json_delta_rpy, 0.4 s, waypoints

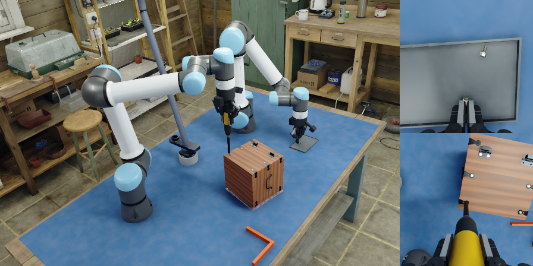R 329 -59 391, -1 -1 -100, 100 -5 0, 29. L 404 440 28, 0 0 -100, -10 -99 0, 2. Camera 1166 -1089 1183, -59 60 -54, 75 65 -10

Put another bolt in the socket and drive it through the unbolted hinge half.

{"right": {"position": {"x": 1.0, "y": 1.1, "z": -1.0}, "grip": 0.23}, "left": {"position": {"x": -0.3, "y": -0.2, "z": -1.0}, "rotation": {"roll": 0.0, "pitch": 0.1, "yaw": 0.0}, "grip": 0.00}}
